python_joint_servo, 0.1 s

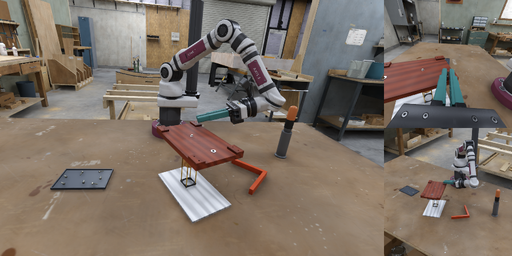R joints -44 51 90 -92 129 -72, 326 77 195, 1 -97 -25, -100 0 -4, 6. Camera 910 -54 407, -91 16 -38, 15 99 7
arm.servo_j([-0.766, 0.886, 1.578, -1.608, 2.245, -1.254])
arm.gripper.move(0.006)

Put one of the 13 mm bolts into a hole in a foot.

arm.servo_j([-0.766, 0.888, 1.578, -1.606, 2.243, -1.251])
arm.gripper.move(0.000)
